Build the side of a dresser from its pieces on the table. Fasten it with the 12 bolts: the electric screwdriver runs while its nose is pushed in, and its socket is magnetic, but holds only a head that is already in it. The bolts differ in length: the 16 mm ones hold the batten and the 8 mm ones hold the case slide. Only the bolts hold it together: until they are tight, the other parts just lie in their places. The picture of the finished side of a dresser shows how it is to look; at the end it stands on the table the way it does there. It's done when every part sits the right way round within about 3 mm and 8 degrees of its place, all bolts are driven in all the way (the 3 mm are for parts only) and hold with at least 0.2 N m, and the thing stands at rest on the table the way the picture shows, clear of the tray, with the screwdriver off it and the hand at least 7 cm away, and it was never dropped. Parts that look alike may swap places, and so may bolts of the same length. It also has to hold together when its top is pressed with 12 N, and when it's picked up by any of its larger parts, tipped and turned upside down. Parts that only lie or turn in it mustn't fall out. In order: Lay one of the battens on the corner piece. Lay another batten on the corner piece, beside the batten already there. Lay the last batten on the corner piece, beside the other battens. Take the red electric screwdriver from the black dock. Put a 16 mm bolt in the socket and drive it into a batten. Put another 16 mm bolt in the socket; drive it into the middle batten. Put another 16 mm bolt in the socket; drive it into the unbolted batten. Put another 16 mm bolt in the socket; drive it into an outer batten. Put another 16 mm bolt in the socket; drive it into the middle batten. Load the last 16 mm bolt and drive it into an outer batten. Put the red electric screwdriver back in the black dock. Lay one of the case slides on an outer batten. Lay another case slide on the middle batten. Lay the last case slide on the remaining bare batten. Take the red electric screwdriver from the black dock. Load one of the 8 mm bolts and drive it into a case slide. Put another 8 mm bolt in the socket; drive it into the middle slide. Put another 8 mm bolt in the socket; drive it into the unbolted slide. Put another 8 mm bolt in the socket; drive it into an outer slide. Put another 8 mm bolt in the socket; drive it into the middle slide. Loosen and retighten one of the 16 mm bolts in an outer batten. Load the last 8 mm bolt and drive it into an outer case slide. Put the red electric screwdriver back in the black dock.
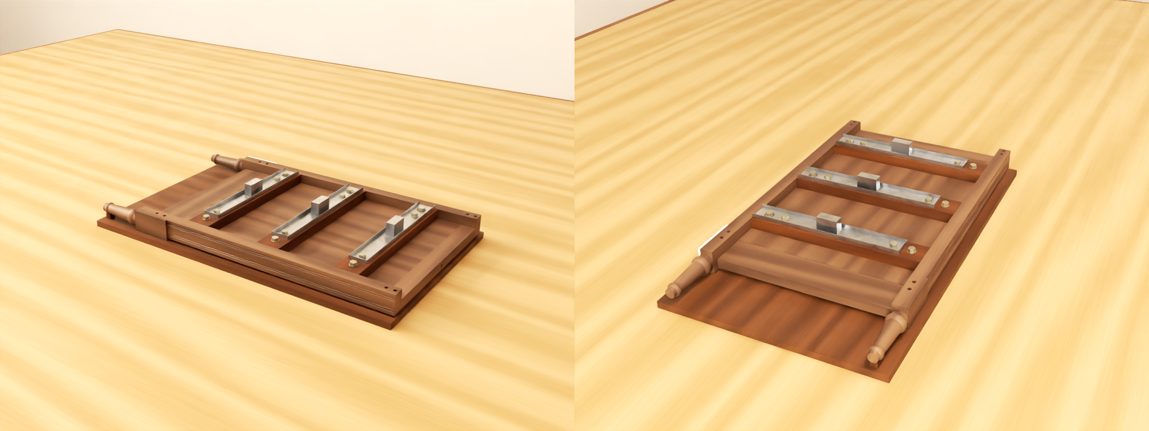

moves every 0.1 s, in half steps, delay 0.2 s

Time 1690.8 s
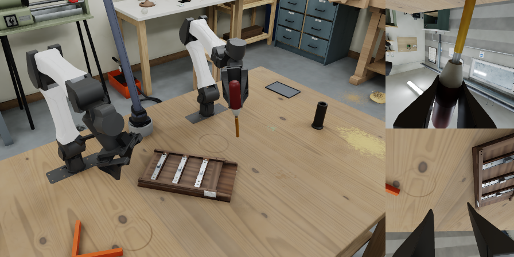C535 R443659421541591493536491593056 L532634472494508401599489493035

R426538450503562523500 L611450538489458495500
R443528464503548517500 L607450539487458493500
R459520477502536513500 L605450541487458493500
R477512486500520506500 L607450539489460492500
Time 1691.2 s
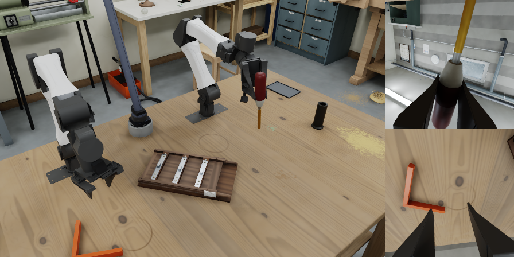C535 R428667410521596482573497568056 L553630480521507402597490520035

L610450539489460492500
L611452541487458490500
L612454542486458489500
L610456545486460489500
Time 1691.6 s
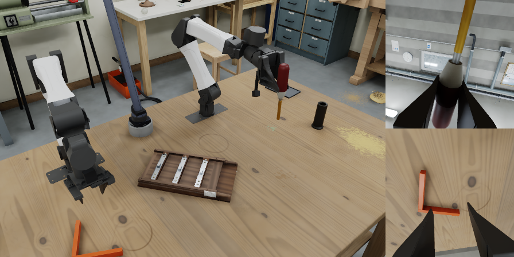C535 R424669408516597480581499559056 L573627488546507412589492546035

L604454548487460487500
L601454554487460487500
L600452561488460486500
L600454569488458486500
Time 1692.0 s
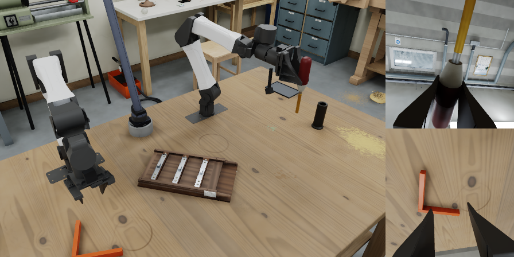C535 R424669408516597480581499559056 L592625497568505427573494568035

L599454573487458485500
L597458581487458485500
L593460585487458485500
L586466584490460485500
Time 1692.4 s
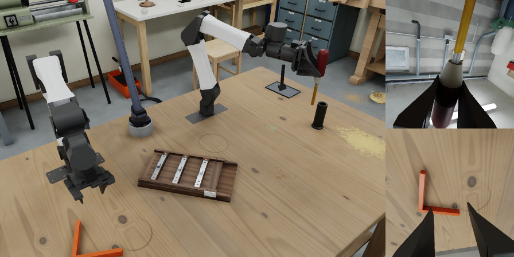C535 R424669408516597480581499559056 L610624510585503448552496585035

L575476578490466485500
L556492560490474485500
L537506542493484485500
L522520524494492486500
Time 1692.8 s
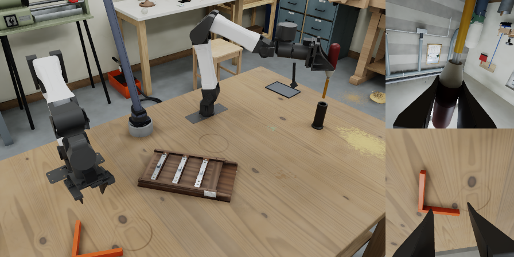C535 R424669408516597480581499559056 L625626526596501470530499596035

L511532511496496485500
L506538503496498485500
L506538503
L507532501
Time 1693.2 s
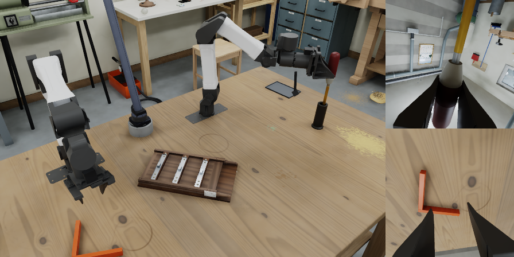C535 R424669408516597480581499559056 L628638530597501476524499597035

L507524501
L506512500
L504500499
L504488499
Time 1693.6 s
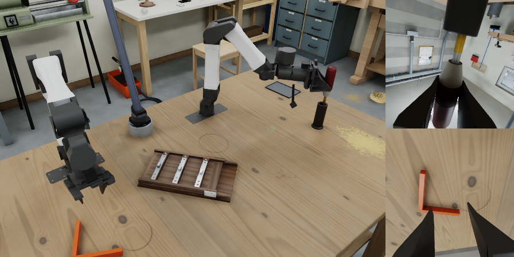C535 R424669408516597480581499559056 L628651530597501476524499597035

L507478498
L507470498
hold
hold
